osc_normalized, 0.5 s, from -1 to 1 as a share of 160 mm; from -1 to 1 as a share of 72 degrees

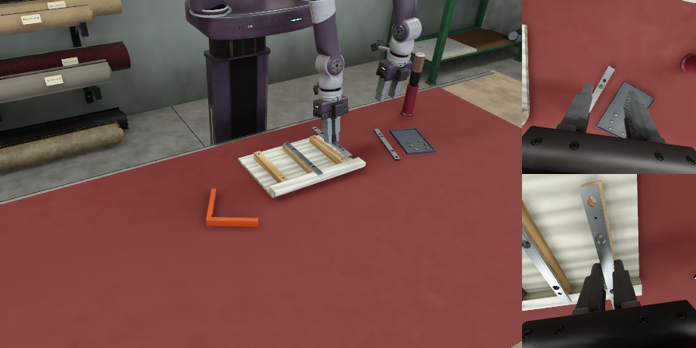R 466 21 832, 21 0 -98, -2 100 -1, 16. L 423 257 904, -14 0 -99, -1 100 0, 44. Base. Camera 1416 -736 1543, -72 39 -58, 47 88 1

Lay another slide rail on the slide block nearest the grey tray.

[0.013, -0.008, -0.134, 0.003, -0.009, 0.000, 1.00, 0.000, 0.000, 0.000, 0.000, 0.000, 0.000, 0.06, 0.000, 0.000, 0.000]
